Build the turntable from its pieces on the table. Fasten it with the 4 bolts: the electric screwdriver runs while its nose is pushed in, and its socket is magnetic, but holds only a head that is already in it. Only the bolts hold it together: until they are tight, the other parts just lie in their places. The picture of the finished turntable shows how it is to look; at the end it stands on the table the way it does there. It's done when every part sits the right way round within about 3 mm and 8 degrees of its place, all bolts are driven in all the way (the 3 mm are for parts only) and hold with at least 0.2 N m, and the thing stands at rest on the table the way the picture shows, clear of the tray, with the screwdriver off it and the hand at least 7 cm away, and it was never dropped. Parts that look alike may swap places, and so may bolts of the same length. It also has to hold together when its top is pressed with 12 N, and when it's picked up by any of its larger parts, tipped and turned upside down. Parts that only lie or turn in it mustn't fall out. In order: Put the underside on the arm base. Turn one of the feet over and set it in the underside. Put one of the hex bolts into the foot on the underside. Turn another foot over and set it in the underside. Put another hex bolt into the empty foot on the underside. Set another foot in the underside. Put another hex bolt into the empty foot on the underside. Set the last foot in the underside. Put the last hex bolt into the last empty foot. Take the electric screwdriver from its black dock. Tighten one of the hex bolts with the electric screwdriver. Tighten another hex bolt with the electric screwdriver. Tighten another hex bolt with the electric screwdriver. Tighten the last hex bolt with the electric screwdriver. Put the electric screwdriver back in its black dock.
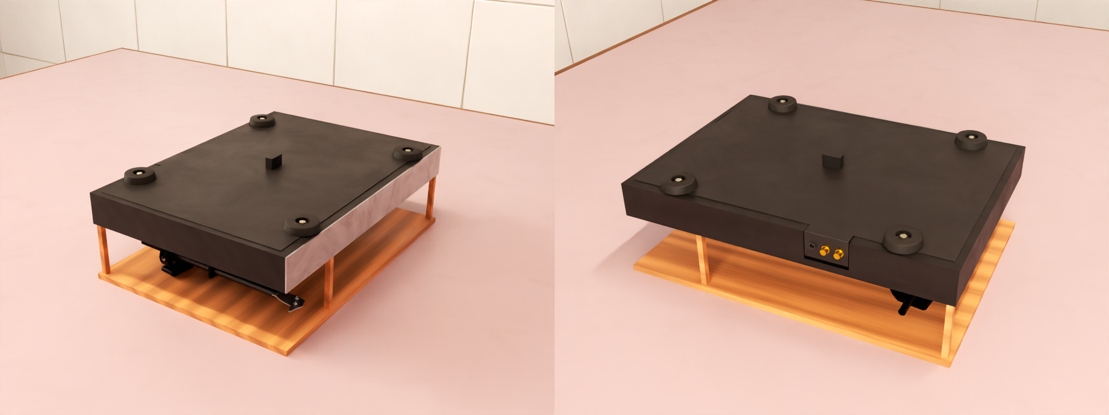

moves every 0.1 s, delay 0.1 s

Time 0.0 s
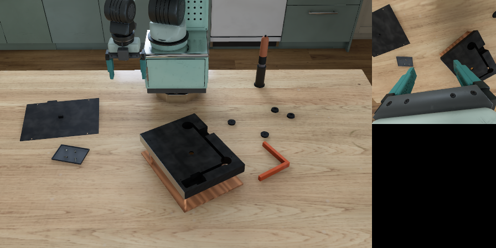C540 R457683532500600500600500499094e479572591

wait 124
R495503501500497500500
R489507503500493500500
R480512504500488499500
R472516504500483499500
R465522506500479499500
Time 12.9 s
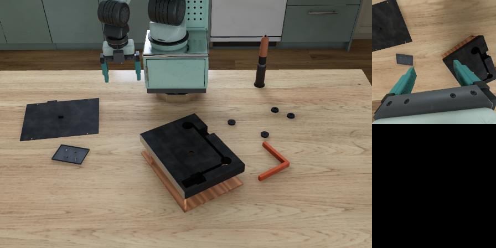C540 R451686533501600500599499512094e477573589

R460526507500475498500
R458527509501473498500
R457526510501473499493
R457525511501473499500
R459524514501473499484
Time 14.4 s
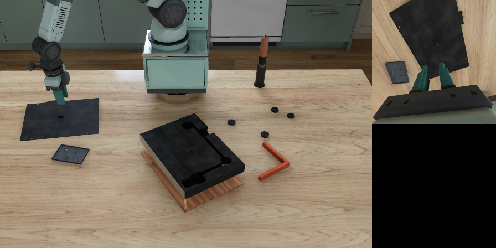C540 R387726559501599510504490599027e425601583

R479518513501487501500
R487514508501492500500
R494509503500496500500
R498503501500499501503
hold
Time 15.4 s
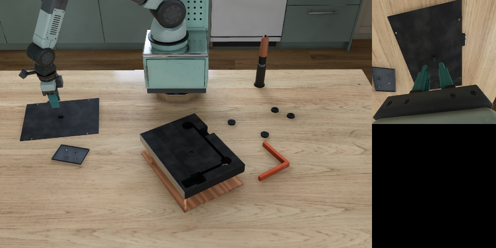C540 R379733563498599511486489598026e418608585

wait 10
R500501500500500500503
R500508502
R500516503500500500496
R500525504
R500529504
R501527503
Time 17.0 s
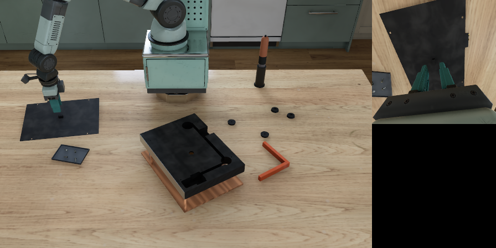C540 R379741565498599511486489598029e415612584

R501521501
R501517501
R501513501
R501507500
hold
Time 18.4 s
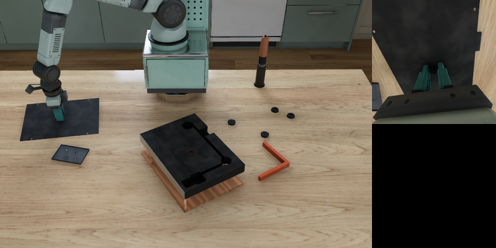C540 R379752566498599511486489598022e411621582

R500501500
R500501499
R500502500
hold
R500500500
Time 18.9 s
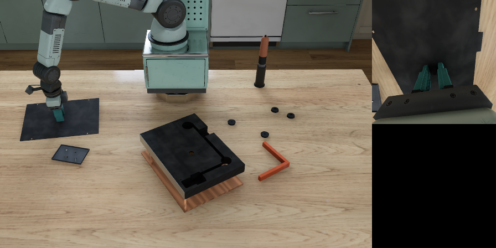C540 R379752566498599511486489598023e411622581

hold
hold
hold
hold
R500500500500500500478
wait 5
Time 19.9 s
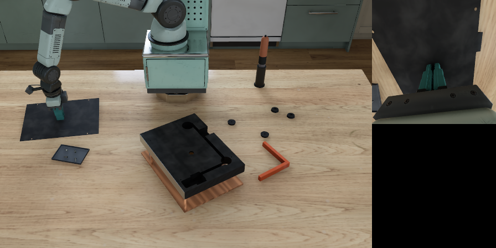C540 R379752566498599511486489598007e411622581

hold
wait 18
R500497500
R500494500
R499488500
R499481500
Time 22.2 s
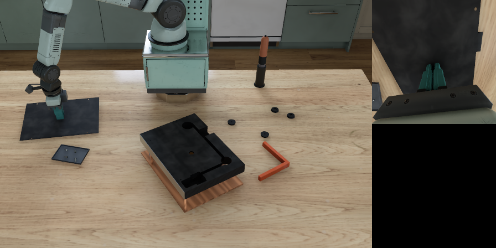C540 R379751566498599511486489598007e411621582

R502475498
R506472497500501500500
R511468496500503500500
R515463495500504500500
R520461492500504500500
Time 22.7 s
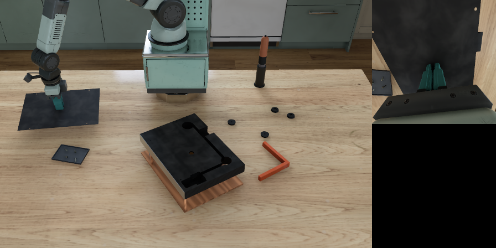C540 R382737564498599511489489599007e416611584

R524463490500505500500
R530469487499507500500
R537478484499509499500
R542488482499509499500
R544495480499510500500
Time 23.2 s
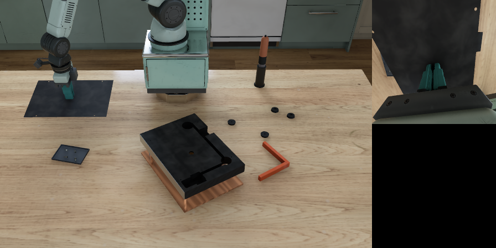C540 R398721558500600509502491600007e430596584

R542498480499510500500
R541499480500510500500
R542499480500510500500
R542499481499510500500
R541498481499510500500
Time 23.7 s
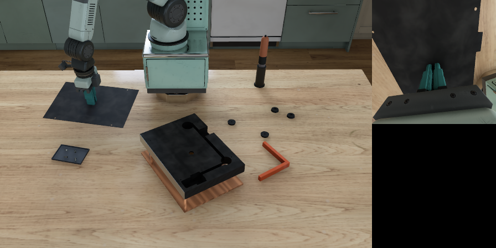C540 R420721547501600508521492597007e442591576

R541499481499510500500
R540499482499510500500
R542500482499510500500
R542499482499509500500
R544498482499510500500
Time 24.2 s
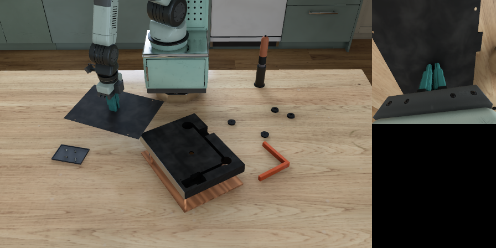C540 R443721537502600506540494592007e454589568

R542498481499510500500e530499486
R541500479499510500500
R542501479499510500500
R542500480499510500500
R542499482499509500500
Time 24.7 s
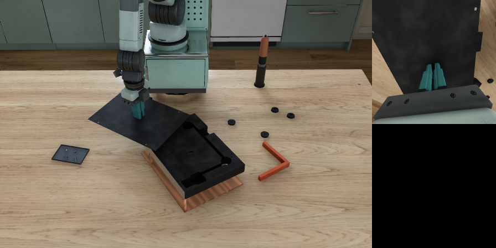C540 R465721527502600504556496582007e470589560

R543498483500509500500
R542498482500510501500
R542498480499510501500
R543499479499510500500
R543498479499509500500
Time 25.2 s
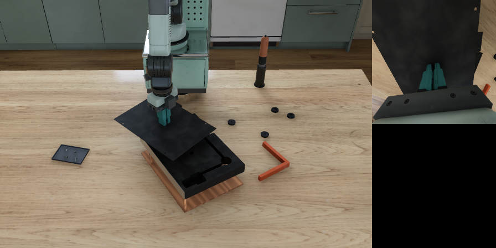C540 R488721517501600502571498570007e487590556

R544498479499510500500
R542498481499510501500
R539501483499509501500
R532506487500507501500
R526512489500505500500
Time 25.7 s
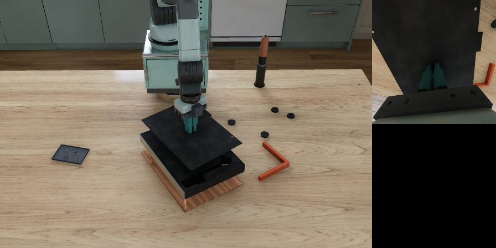C540 R510721507500600501582500557007e503594553

R519516491499504500500
R514517493499503500500
R508513495500502500500
R504508497
hold
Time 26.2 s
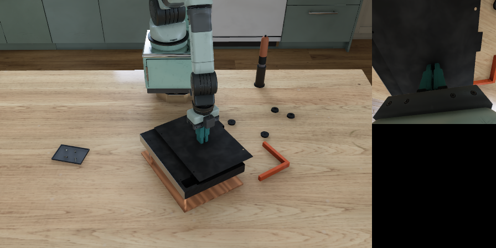C540 R518729503500600501586500551007e511602548

hold
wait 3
R500500500
R500502500
R500503501
R500503501
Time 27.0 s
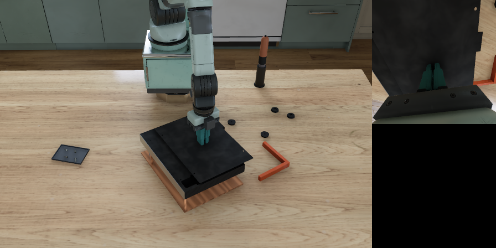C540 R518730503500600501586500551007e511603547

hold
R500501500
hold
R500501500
R500501500
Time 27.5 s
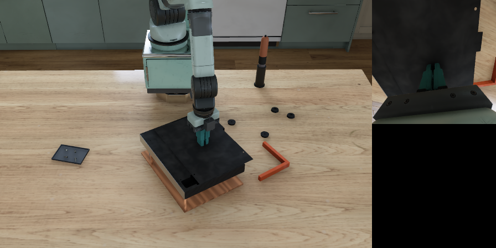C540 R518731504500600501586500551007e511604546

R500501500
R500498500
hold
R500499500
hold
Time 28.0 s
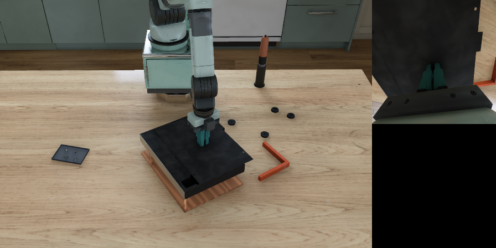C540 R519731504500600501586500551007e511604546

hold
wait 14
R498497499
R495496497
R492497495
R490499494
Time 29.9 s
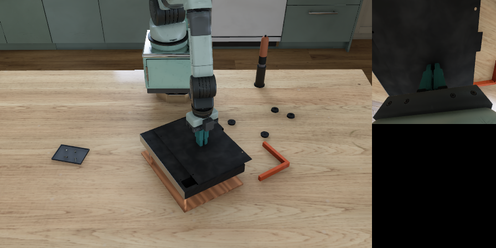C540 R517731503500600501586500551007e510604546

R489500494
R491499494
R495499496
hold
hold
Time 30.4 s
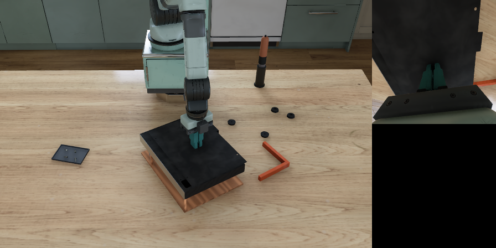C540 R513731500500600501586500551007e507604545

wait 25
R499499500
R497499499
R495498498500501500500
R494498498
R495499498
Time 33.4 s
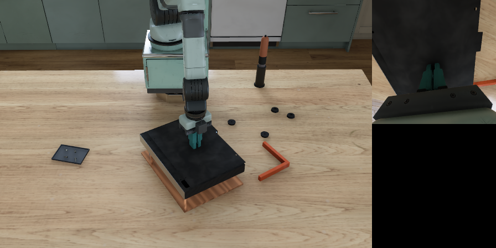C540 R512731500500600501586500551007e507604545

R495499498
R495499498
R495499498
R497499498
R498500499
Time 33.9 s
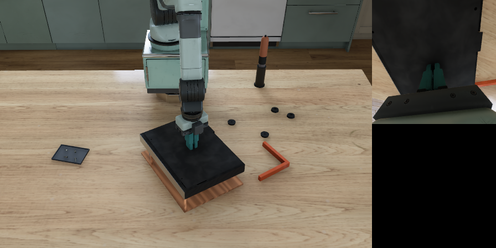C540 R509731499500600501586500551007e505605544

hold
R500500500
hold
R501500500
R500500500
R500501500
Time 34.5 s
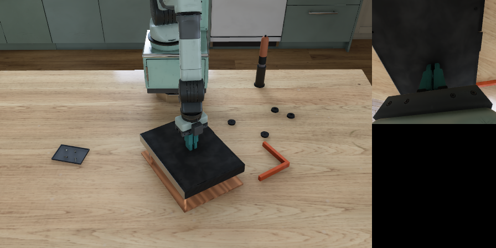C540 R509731499500600501586500551007e505605544

hold
R500499500
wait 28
R500499501
R499499501
R498499500
hold
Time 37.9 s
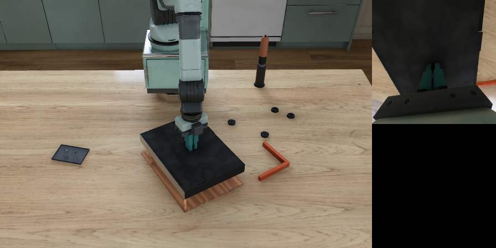C540 R509732499500600501586500550007e505605544

hold
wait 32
R500500500500500500517
hold
hold
hold
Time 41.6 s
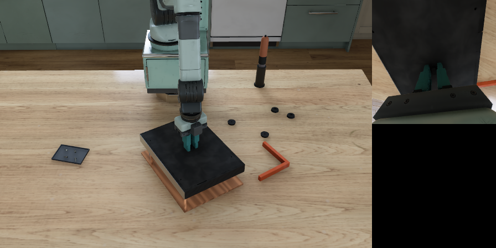C540 R508732498500600500586500551024e504605543

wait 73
R500497500
R501489501
R504481505
R508475510501499501500
R513477517502499501500
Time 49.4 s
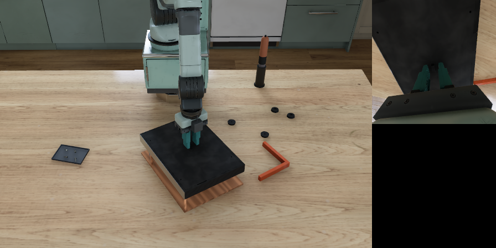C540 R509727499500600500586500551024e505602546

R520487524501498500500
R527496530500498500500
R533499534499498500500
R536499538500498500504
R534499540501497500500
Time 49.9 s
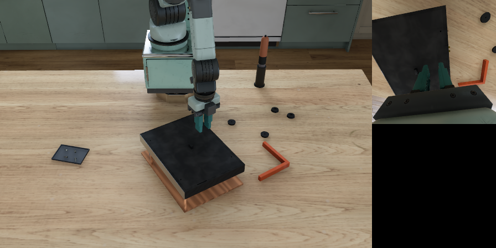C540 R521721513499600501584500554024e511594556

R532499542504497502508
R529500545509497506500
R524502548513497509509
R517504548516496511500
R512508543517496511504
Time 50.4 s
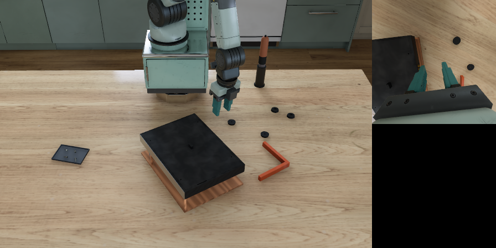C540 R537721536491599512582500558041e524592566

R511515536514497510500
R510521526510499507500
R510527520507499505500
R508530516504499503500
R508530513503499502500
